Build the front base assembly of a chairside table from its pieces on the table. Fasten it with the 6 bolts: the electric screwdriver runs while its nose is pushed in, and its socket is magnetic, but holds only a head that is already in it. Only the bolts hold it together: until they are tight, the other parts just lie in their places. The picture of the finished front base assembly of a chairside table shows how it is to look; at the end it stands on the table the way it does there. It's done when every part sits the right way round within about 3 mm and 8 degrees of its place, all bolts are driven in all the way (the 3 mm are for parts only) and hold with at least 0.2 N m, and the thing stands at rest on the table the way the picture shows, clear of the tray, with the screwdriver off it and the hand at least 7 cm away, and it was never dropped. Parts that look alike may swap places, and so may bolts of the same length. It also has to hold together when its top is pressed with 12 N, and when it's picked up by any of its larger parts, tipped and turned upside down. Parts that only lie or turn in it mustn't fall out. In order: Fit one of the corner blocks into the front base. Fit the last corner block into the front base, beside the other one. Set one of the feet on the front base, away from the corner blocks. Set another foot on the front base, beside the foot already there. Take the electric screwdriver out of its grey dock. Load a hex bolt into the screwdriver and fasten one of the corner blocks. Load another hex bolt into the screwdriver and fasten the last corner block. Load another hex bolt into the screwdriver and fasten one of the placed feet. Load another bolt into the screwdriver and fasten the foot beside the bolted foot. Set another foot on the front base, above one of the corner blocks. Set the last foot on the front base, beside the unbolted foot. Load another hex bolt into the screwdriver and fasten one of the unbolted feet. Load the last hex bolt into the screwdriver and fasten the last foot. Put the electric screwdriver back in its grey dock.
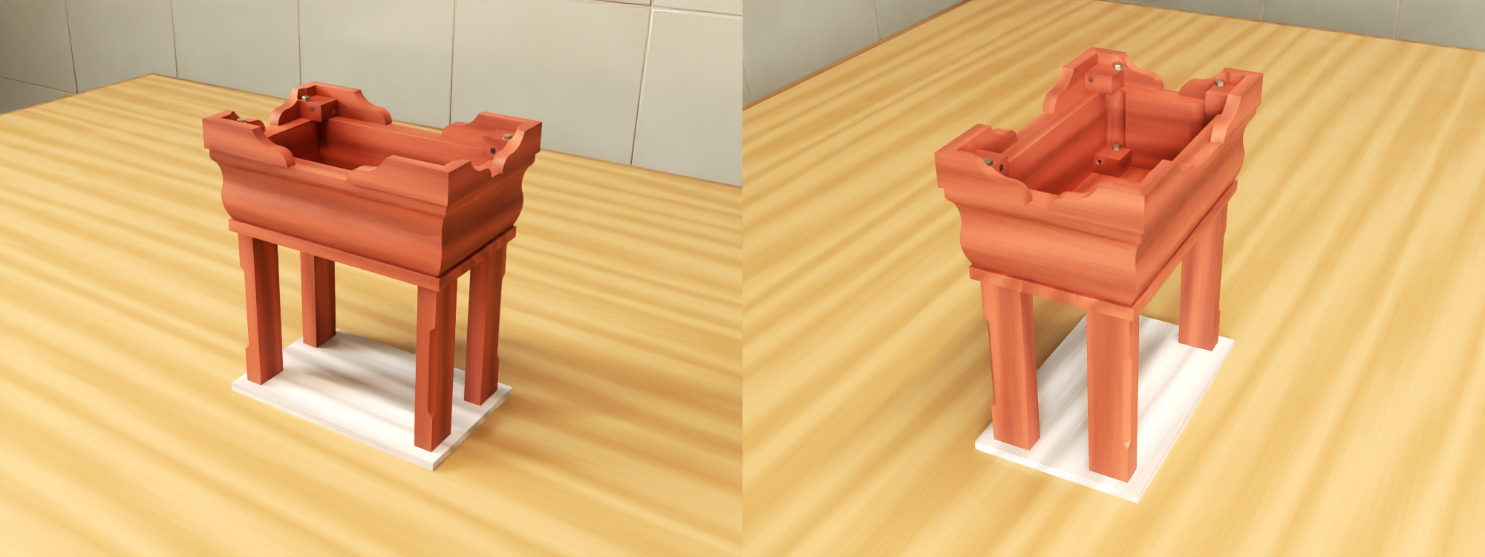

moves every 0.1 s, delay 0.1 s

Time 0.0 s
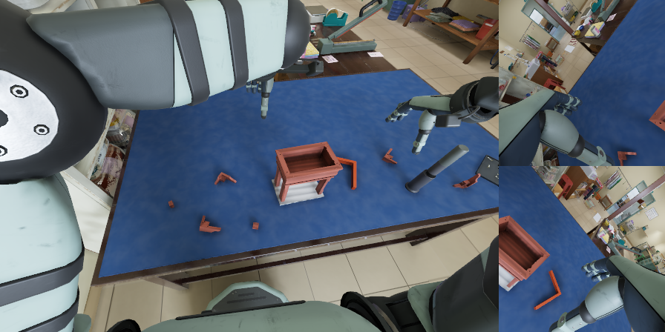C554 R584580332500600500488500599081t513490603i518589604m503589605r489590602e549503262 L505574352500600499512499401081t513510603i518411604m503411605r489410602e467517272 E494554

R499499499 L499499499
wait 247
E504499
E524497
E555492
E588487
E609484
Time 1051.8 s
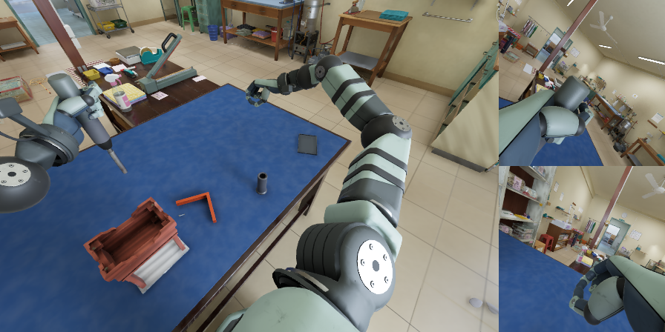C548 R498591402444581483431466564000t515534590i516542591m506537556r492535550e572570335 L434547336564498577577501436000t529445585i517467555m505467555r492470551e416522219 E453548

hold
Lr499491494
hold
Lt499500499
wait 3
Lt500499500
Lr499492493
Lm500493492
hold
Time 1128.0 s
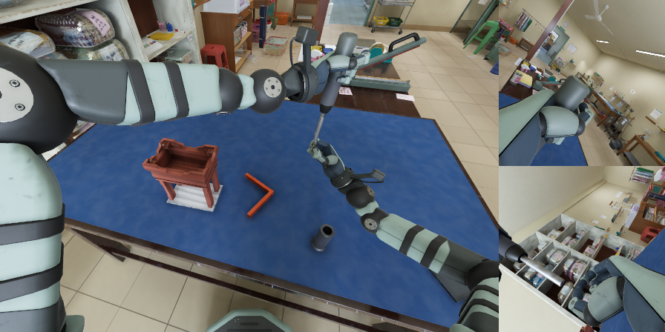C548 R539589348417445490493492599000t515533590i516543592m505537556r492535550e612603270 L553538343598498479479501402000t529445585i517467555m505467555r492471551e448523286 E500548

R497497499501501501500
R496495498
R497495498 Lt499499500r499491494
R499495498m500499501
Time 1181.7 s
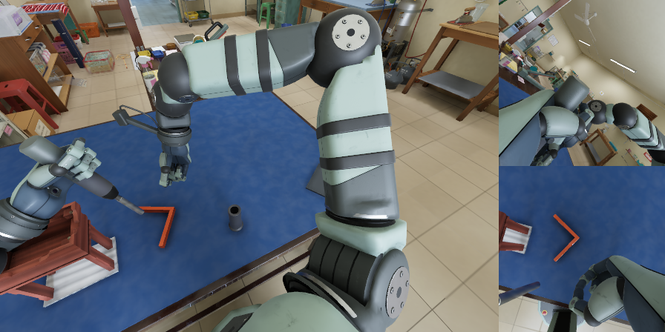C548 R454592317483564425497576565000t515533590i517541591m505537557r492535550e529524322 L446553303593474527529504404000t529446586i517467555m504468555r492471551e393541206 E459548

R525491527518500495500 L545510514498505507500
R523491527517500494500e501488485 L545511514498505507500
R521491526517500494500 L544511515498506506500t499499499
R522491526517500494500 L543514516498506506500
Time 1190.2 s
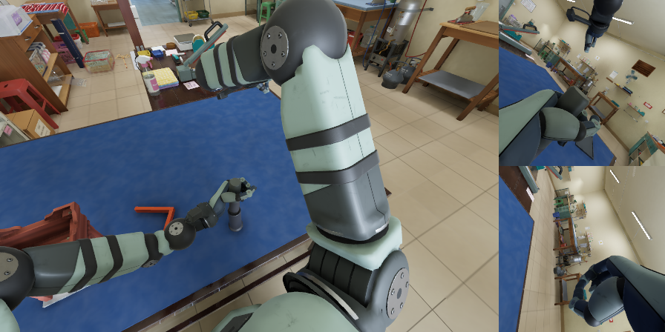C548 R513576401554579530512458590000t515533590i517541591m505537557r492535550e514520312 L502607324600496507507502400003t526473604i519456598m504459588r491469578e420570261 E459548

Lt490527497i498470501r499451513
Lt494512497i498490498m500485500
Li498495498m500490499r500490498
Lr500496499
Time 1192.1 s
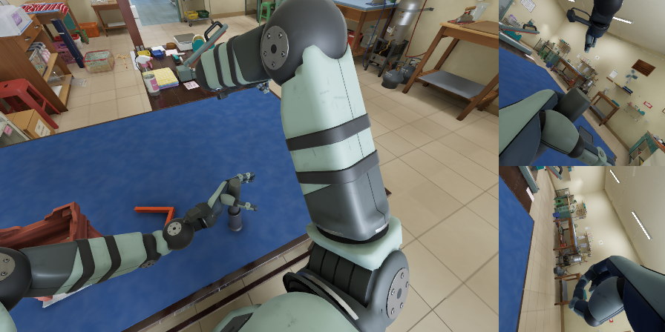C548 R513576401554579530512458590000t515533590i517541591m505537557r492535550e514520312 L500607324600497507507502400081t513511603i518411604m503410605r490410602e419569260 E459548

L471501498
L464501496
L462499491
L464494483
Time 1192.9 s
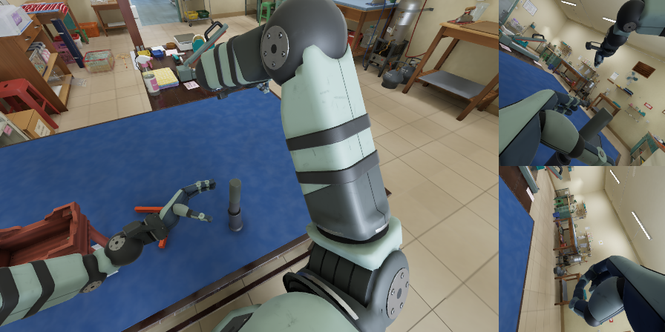C548 R514576401554579530512458590000t515533590i517541591m505537557r492535550e514520312 L473603313600498508508503400081t513511603i518411604m503410605r490410602e403561246 E459548

L467482464505499506500
L466484465505499507500
L465485467506499508500
L464484467506499509500
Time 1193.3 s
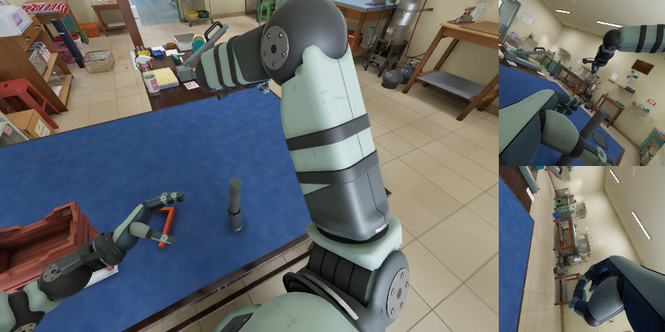C548 R513576401554579530512458590000t515533590i517541591m505537557r492535550e514520312 L459596298599507510509511401081t513511603i518411604m503410605r490410602e396550229 E459548

L464484468506498509500
L464485468506497510500
L463486469505497511500
L463486472505497511500e506482462
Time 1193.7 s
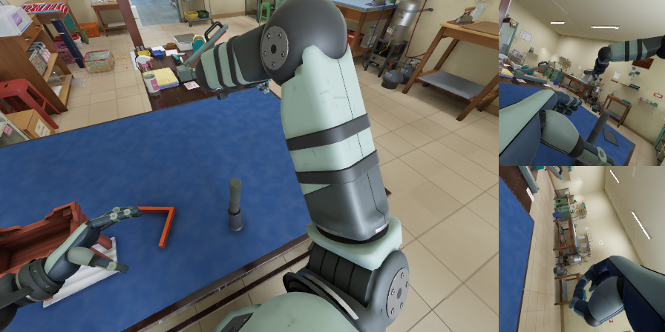C548 R513576401554579530512458590000t515533590i517541591m505537557r492535550e514520312 L443589284597520515511521403081t513511603i518411604m503410605r490410602e394540209 E459548

L463486473505497512500
L463486473504496512500
L463487473503495512500
L462488474502495512500
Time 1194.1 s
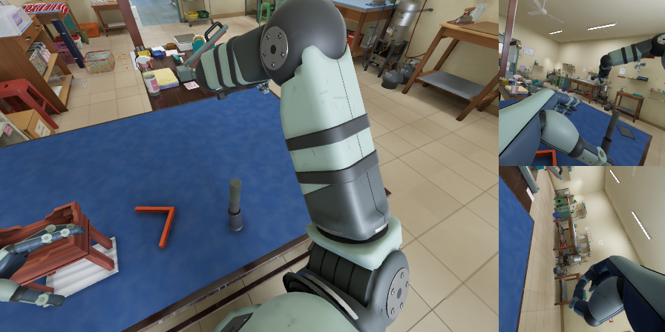C548 R513576401554579530512458590000t515533590i517541591m505537557r492535550e514520312 L426584272591535523512530405081t513511603i518411604m503410605r490410602e398533192 E459548

L461488476502495511500
L461488477502495511500
L461489477501494511500e508496486
L461489478500493510500e506496494
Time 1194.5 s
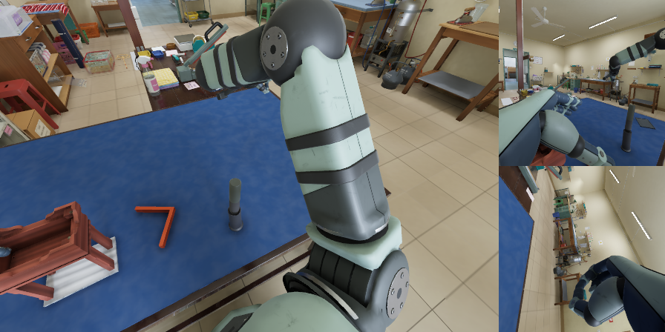C548 R513576401554578530512458590000t515533590i517541591m505537557r492535550e514520313 L408579261581549531514535407081t513511603i518411604m503410605r490410602e403530179 E459548

L460489480499494509500
L458491483499494508500
L456493485499493508500
L454494487498492507500
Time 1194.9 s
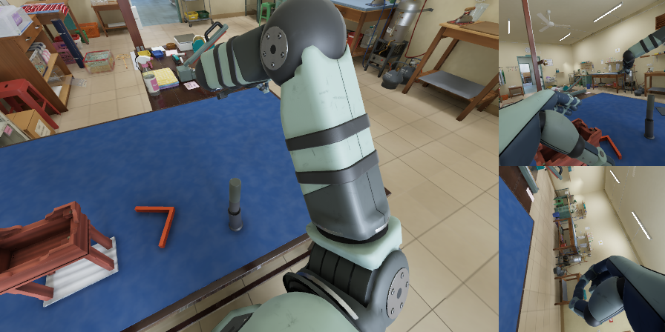C548 R513576401554579530512458590000t515533590i517541591m505537557r492535550e514520313 L389575252570561538518537409081t513511603i518411604m503410605r490410602e405530175 E459548

L454494488498492506500
L455496491498493505500
L455497495498494504500
L455499500498494503500
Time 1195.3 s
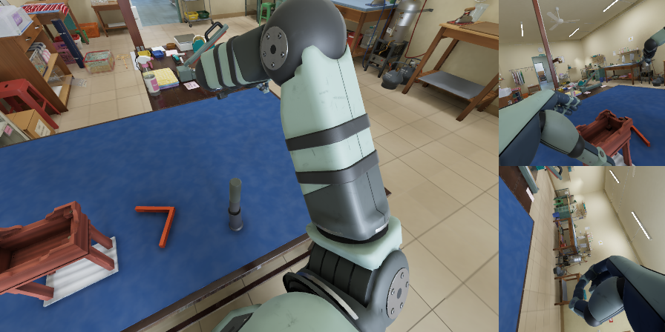C548 R513576401554578530512458590000t515533590i517541591m505537557r492535550e514520313 L368573247559568543525536410081t513511603i518411604m503410605r490410602e400538173 E459548

L457501504499495503500
L461503507499496502500e481535514
L467504508
L478503509500499501500e490520516
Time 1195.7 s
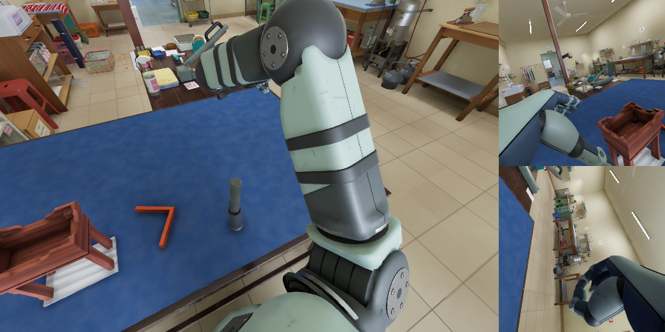C548 R513576401554578530512458590000t515533590i517541591m505537557r492535550e515520313 L348574248554571546530534411081t513511603i518411604m503410605r490410602e391553177 E459548

L486503509501499501500
hold
hold
L502498500
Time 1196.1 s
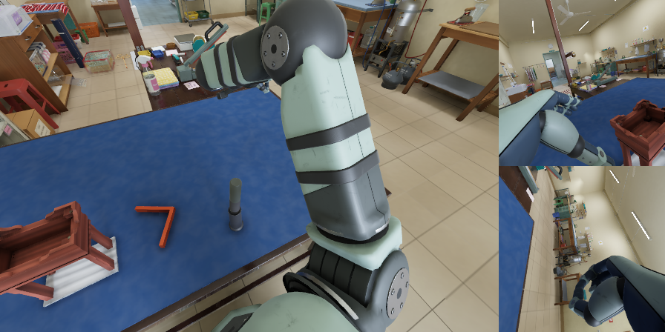C548 R514576401554578530512458590000t515533590i517541591m505537557r492535550e515520312 L340576251553571546531535411081t513511603i518411604m503410605r490410602e388560181 E459548

L502499500
hold
hold
E501500
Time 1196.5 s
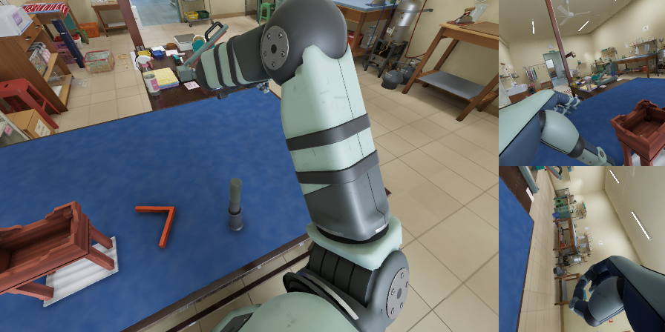C548 R514576401554578530512458590000t515533590i517541591m505537557r492535550e515520312 L340576251553571547531535412081t513511603i518411604m503410605r490410602e388560182 E459548

E514500
E541500
E574500
E605500
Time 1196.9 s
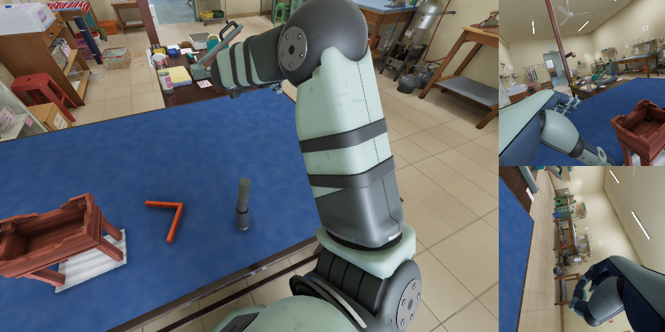C548 R530576399557578524520458588000t515533590i517541591m505537557r492535550e522520311 L343576267557571541522535409081t513511603i518411604m503410605r490410602e384560193 E464548

E628500
E640500
E638500
E622500
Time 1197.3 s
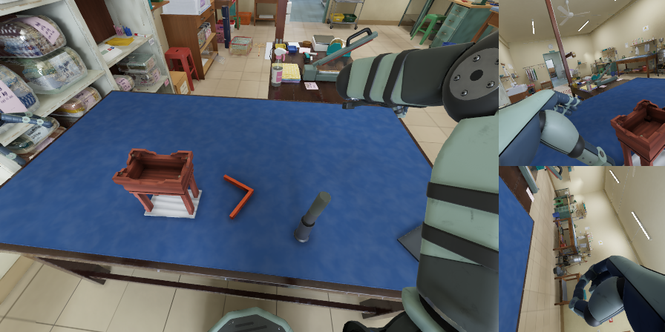C548 R614576359561578491564458565000t515533590i517541591m505537557r492535550e561520287 L385576344570571505471535411081t513511603i518411604m503410605r490410602e381560259 E496548

E595500
E560500
hold
hold
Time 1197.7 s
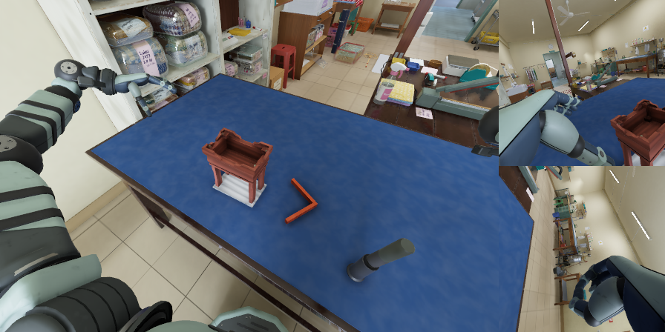C548 R654575305553578468584458535000t515533590i517541591m505537557r492535550e578520259 L438576380567571477439535429081t513511603i518411604m503410605r490410602e402560303 E519548

hold
hold
hold
hold
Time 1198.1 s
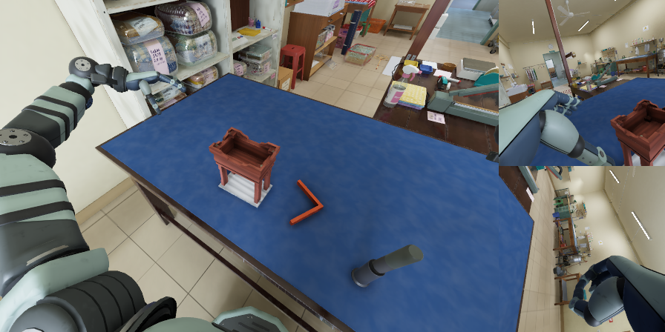C548 R656576301552578466585458533000t515533590i517541591m505537557r492535550e579520257 L441576381566571476437535430081t513511603i518411604m503410605r490410602e403559306 E520548

hold
hold
hold
hold
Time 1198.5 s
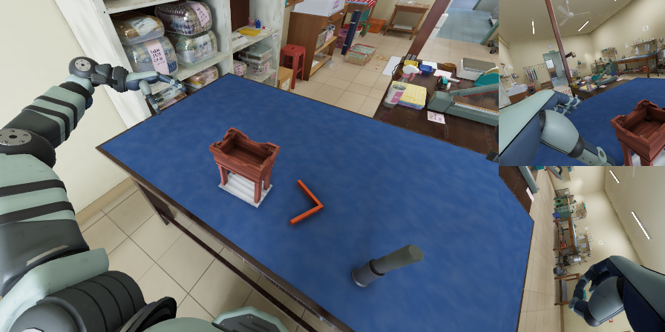C548 R656576301552578466585458533000t515533590i517541591m505537557r492535550e579520257 L441576381566571476437535430081t513511603i518411604m503410605r490410602e403559306 E520548

hold
hold
hold
hold
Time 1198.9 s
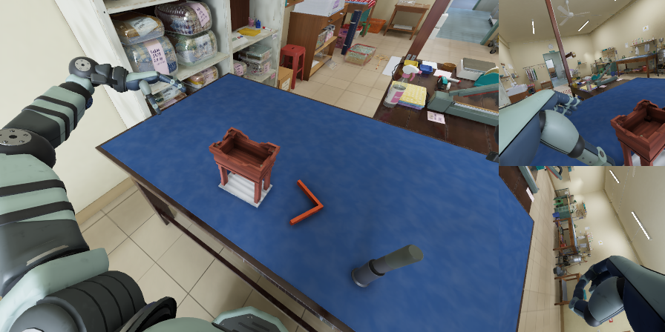C548 R656576301552578466585458533000t515533590i517541591m505537557r492535550e579520257 L441576381566571476437535430081t513511603i518411604m503410605r490410602e403559306 E520548

done
